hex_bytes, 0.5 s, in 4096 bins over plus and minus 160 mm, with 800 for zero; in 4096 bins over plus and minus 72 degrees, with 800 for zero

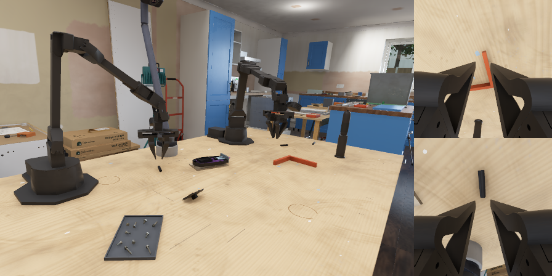R -175 289 887, 0 100 0, -94 0 -33, 22. L 297 208 978, 3 100 -6, -41 7 91, 22. Camera 337, 1 23 97, 100 -4 0

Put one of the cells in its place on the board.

800800800800800800ABD31690B7DF81E7E482AAB3
